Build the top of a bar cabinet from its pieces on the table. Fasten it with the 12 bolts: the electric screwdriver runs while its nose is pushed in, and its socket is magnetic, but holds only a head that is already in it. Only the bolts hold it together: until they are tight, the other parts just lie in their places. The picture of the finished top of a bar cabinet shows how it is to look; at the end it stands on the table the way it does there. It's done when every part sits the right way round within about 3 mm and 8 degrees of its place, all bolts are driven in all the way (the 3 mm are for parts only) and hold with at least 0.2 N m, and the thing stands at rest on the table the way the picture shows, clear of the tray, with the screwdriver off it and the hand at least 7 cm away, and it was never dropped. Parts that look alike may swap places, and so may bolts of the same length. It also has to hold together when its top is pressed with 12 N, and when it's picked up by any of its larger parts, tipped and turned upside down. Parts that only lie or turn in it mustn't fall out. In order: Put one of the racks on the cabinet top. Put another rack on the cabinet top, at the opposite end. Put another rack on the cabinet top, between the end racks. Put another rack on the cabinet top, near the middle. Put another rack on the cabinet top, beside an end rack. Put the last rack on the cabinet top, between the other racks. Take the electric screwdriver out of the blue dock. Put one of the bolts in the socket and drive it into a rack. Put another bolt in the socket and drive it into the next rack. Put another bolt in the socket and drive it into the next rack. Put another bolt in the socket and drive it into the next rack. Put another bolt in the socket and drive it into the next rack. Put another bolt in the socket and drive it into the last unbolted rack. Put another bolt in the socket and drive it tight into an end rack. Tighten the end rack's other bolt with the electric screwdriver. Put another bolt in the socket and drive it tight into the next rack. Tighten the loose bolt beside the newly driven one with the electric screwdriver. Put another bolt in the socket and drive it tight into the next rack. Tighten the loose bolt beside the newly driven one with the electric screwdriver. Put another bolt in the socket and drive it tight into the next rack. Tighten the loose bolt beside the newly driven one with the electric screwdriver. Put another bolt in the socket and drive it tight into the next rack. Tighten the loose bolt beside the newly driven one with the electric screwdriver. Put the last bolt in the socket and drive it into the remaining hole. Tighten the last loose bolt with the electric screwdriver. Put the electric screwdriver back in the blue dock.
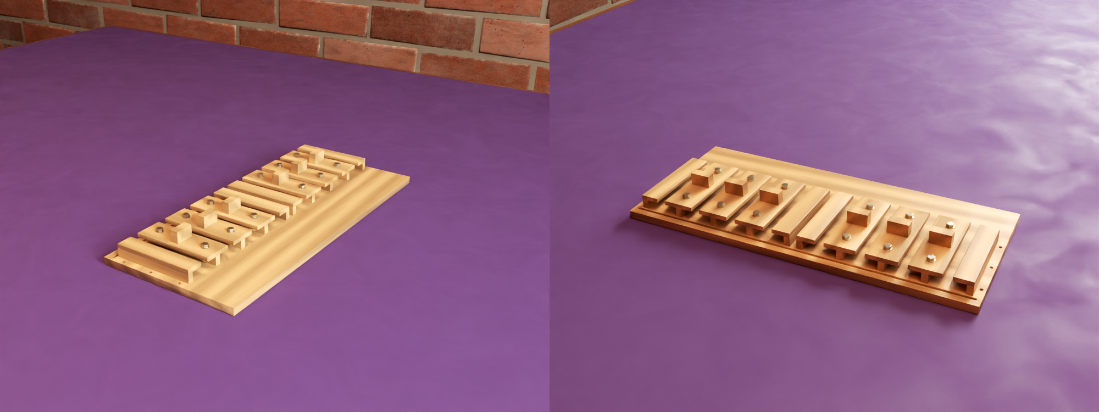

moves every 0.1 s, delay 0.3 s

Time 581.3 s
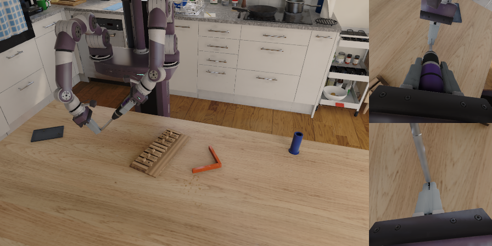C536 R399701516547588505511500401002e377594554 L429672519429570492489500599035e474571557

L499500502486513498500
L499500502486514498500
L499499501486514499500
L499500501486514499500
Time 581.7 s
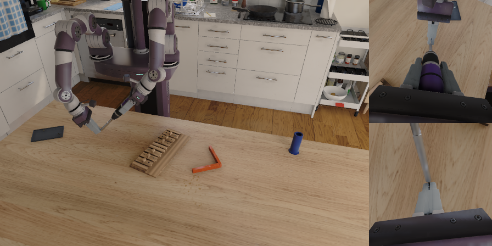C536 R399701516547588505511500401002e377595554 L429672519430571492500511599035e474572558

L499499501486514499500
L498499501485514498500
L498499501485514498500
L499500501486514499500
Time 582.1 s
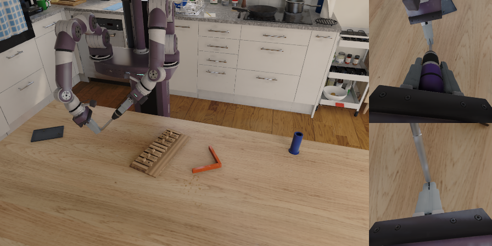C536 R399701516547588505511500401002e377595554 L429672519430571492520530593035e474572559

L499499501486514499500
L499499501486513499500
L499499501491509499500
hold
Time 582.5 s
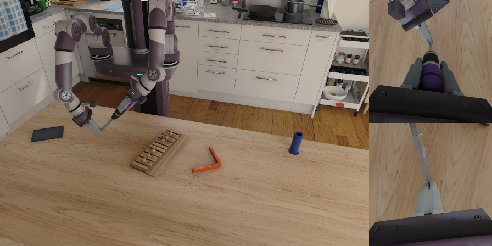C536 R399701516547588505511500401002e377595554 L429672519430571492538547579035e474573561

L498500501
hold
hold
hold
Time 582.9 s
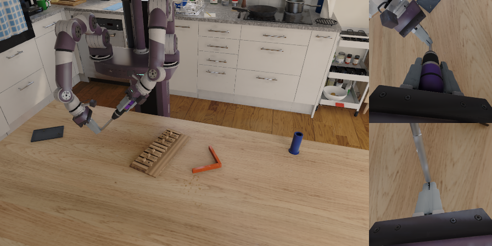C536 R399701516547588505511500401002e377595554 L429672519430571492547554570035e474573561

L499499501499501500500
L499499501495505500500
L499499501490510499500
L499500501488512499500
L499500501487512499500
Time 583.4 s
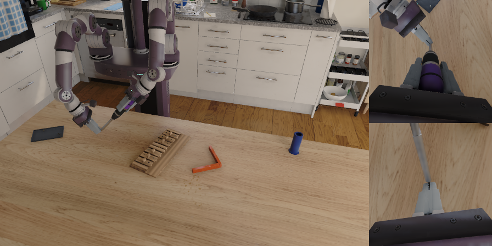C536 R399701516547588505511500401002e377595554 L429672518430571492549556567035e474573561

L499500501487512499500
L499499501487513499500
L499499501487512499500
L499499501487512499500
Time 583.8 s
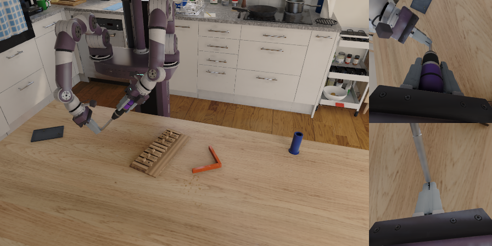C536 R399701516547588505511500401002e377595554 L429672518430571492560565546035e474574562

L499499501487512499500
L499499501488512498500
L499499501493508499500
hold
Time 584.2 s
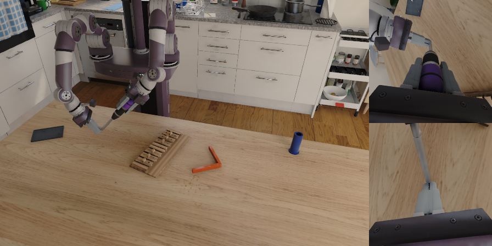C536 R399701516548588505511500401002e377595554 L429672518429570492568570522035e474575564

L499500501499500500500
hold
hold
L500499501
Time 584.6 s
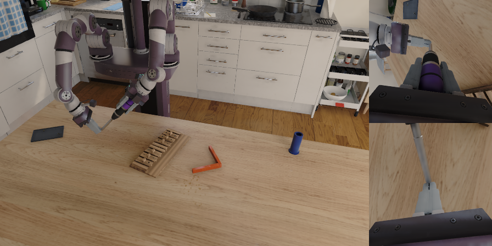C536 R399701516548588505511500401001e377595554 L429672518430571492569571513035e474576564

hold
hold
L500499501505495500500
L500499501510490501500
L500499501513487501500
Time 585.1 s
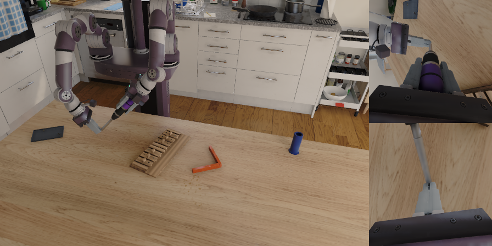C536 R399701516548588505511500401001e377595554 L429672518429570492569571513035e474576564

L500499501514486501500
L500499501514485502500
L500500501514486502500
L499499501514486501500
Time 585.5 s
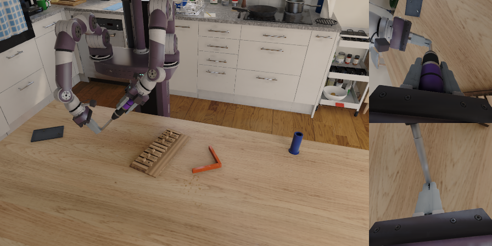C536 R400701516548588505511500401002e377595554 L429672518430571492565568533035e474575563

L499499501514486501500
L500499502513486502500
L500499502513487502500
L500499501509491501500
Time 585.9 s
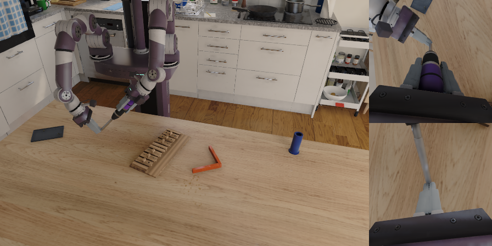C536 R399701516548588505511500401001e377595554 L429672518430571492554560559035e474574561

hold
L499499501501499500500
hold
hold
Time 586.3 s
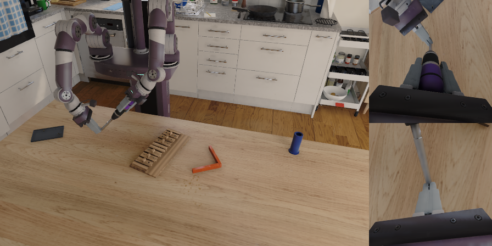C536 R399701516548588505511500401001e377595554 L429672518430571492542550575035e474573560

hold
hold
hold
hold
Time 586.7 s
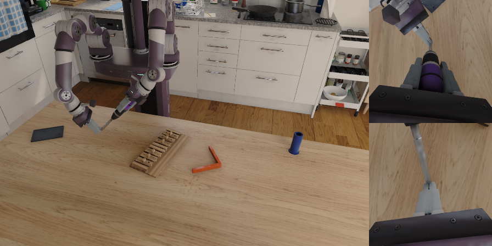C536 R399701516548588505511500401000e377595554 L429672519430571493542550576035e474573560

R499499500 L500499501
R496499499
R495500498 L500498501502497500500
R496500499 L501498502509492500500
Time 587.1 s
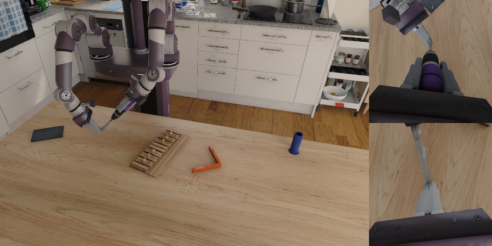C536 R399701516548588505511500401000e377595554 L429672518430571493542550576035e474573560

L502498502514487501500
R499500501 L501498501515485502500
L500499501514485502500
L500499501514485502500
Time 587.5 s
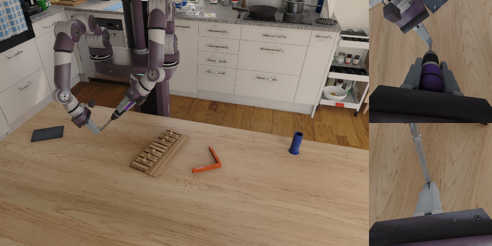C536 R398701515548587505511500401001e376595553 L429673519430571492535544583035e474573560

L500498501515485502500
L500498501515485502500
R501499501 L500498502515485502500
R503497502 L500498502514485502500
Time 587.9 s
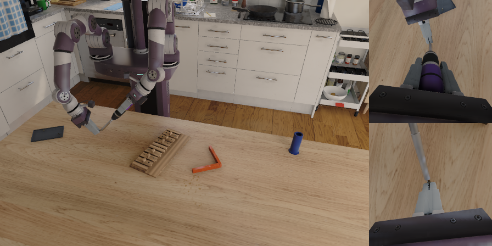C536 R398701515548588505511500401002e376595553 L429673518430571492514525596035e473572558

R502496502 L500498501511488502500
R500495503 L500498502506494501500
R499496502 L500499501
R499498500
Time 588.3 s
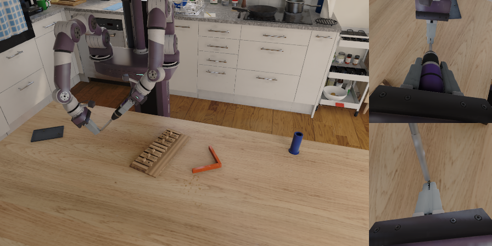C536 R399701515548588505511500401002e376595554 L429673519430571492492504600035e473571557

R500499498
R502500498
R503501499 L500498501
R503501502
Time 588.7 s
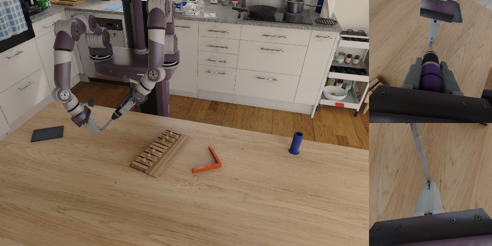C536 R398700515548588505511500401002e376595554 L429673519430571492489500599035e473571557

R502500504 L500498501500500501500
R500499505
R498496504
R497496502 L499499501
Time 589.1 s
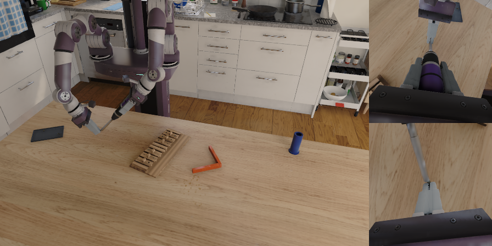C536 R399701515548588505511500401002e376595553 L429673519430571492489500599035e473571557

R498496499
R500498498
R501500498
R503501500
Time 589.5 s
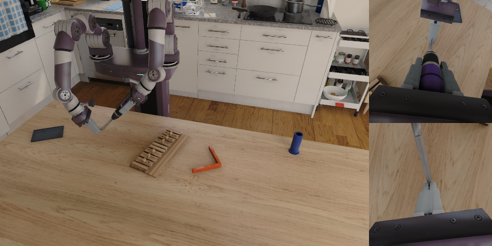C536 R398700516548588505511500401002e376594554 L429672519430571492489500599035e473571557

R503501501
R502500503
R501498504
R499497503
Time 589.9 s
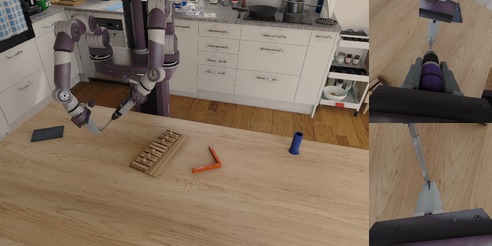C536 R399701515548588505511500401002e376595553 L429673519430571492489500599035e473571557

R499496502 L500499501497502500500
R500497501 L499499501492508499500
R501497500 L499499501488512499500
L499500501486514499500
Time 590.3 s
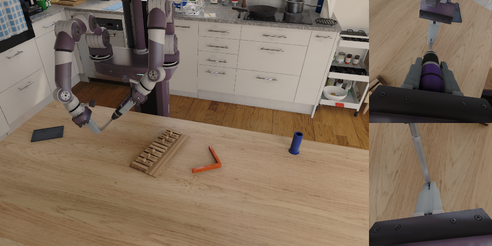C536 R399701515548588505511500401002e376594554 L429672519430571492489500599035e473571557

L500500501486514499500
L499500501486515498500
L499500502486515498500
R501498501 L499500502486514498500
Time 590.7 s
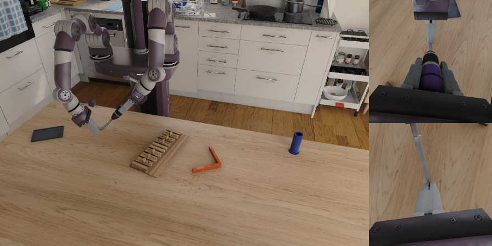C536 R399700515548588505511500401002e376594554 L429672518429570492506518598035e474572558

L499499502486514499500
L499499501486515499500
L499500502486515499500
L499500502486514499500
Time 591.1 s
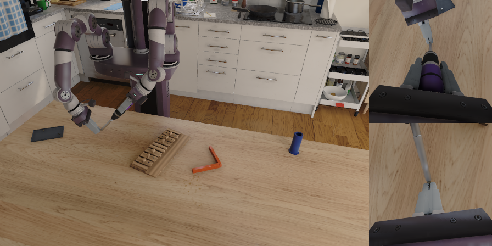C536 R399700515548588505511500401002e376594554 L429672518430571492526537589035e474572560

L499500502489511499500
L499500502494507499500
hold
hold
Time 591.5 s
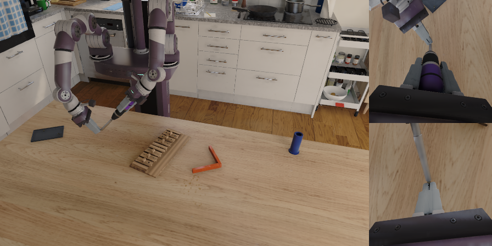C536 R399700515548588505511500401002e376594554 L429672518430570491544553573035e474573561

hold
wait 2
L499500502498503500500
L499500502493508499500
L499499502489511499500
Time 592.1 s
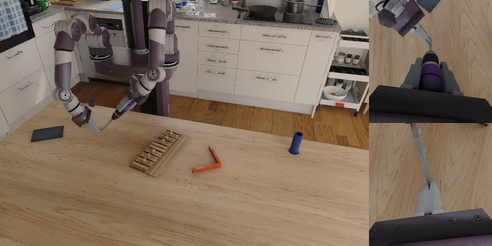C536 R399700515548588505511500401002e376594554 L429672518430571492547555569035e474573561

L499499502488512499500
L499500501488513499500
L499500501488513498500
L499500501488513498500
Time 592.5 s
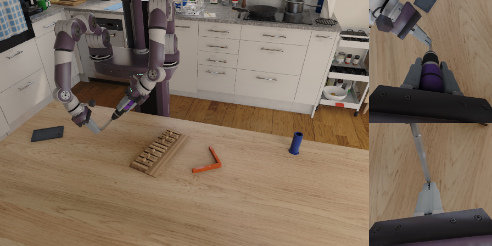C536 R399700515548588505511500401002e376594554 L429672518430571491555561557035e474574562

L499500502487513499500
L499499502487513499500
L499499502488512499500
L499499502491510499500
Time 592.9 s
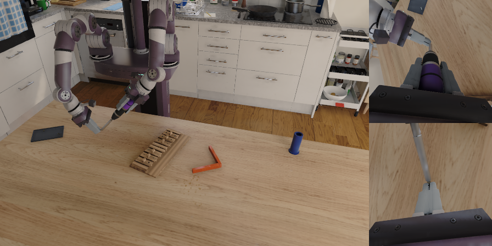C536 R399700515548588505511500401002e376594554 L429672518430571492565568534035e474575563

hold
L499500502499502500500
R501499501
hold
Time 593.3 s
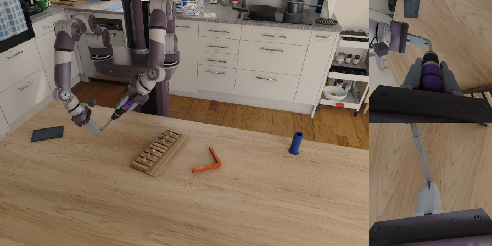C536 R399700515548588505511500401002e376594554 L429672518430571492569571514035e474575564

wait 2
L499499502502498501500
L499500502507493501500
R501497501 L500500501512488502500
L500500501514486502500
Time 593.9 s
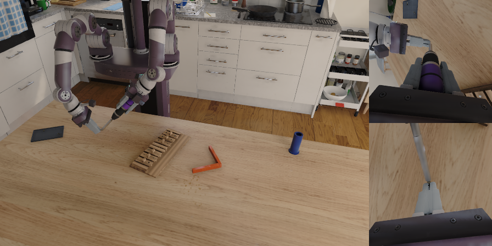C536 R399700515548588505511500401002e376594554 L429672518430571492570570513035e474575564

L499500501514486502500
L499500501514486501500
L499500501515485502500
R501499501 L499500501515485502500
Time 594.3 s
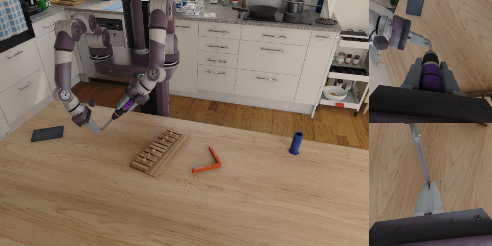C536 R399700515548588505511500401002e376594554 L429672518430571492564568536035e474574563

R500498501 L499500502514486502500
L499500502514486502500
R501498501 L500500502512488501500
L500500502507493500500
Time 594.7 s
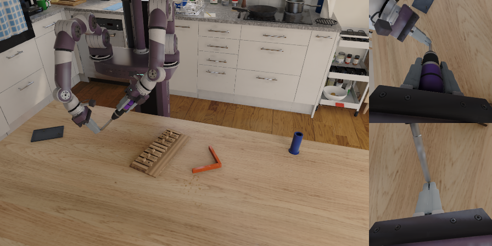C536 R399700515548588505511500401000e376594554 L429672518430571492552559562035e474573561

hold
hold
hold
hold
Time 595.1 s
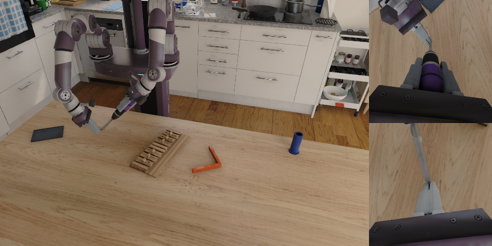C536 R399700515548588505511500401002e376594554 L429672518430571492542550575035e474573561

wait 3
R499499501
R497501501
R498503501 L499500501505495501500
R499502501 L500498501511489502500
L500498501514486502500
R500498501 L500498501515485502500
